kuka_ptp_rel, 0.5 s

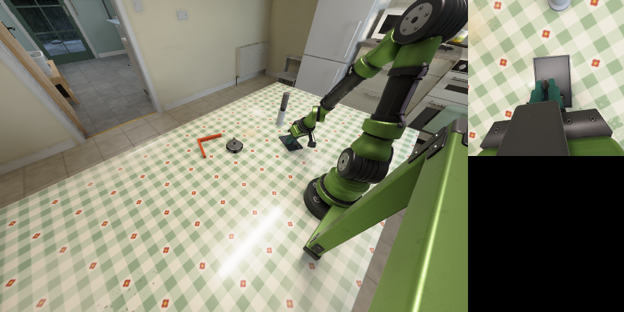R joints 61 17 27 144 22 -3 -37, 280 -176 30, 38 -15 -91, -36 -93 0, 13. Camera 38 445 547, 50 -47 -73, -69 -73 0

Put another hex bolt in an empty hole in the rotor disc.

PTP_REL {A1 -6.36, A2 -6.05, A3 -6.47, A4 -0.47, A5 -1.72, A6 6.39, A7 3.11}
GRIP(0.0)
